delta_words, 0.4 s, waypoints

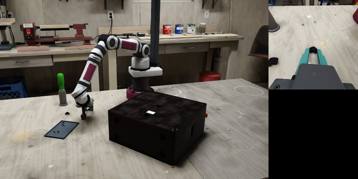R -244 539 1175, -1 65 76, 100 0 1, 23. Camera 553, 0 34 94, 100 0 0

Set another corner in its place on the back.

R right 3 up 31 near 4 tipnear 1 ccw 1 tipright 1 close 23
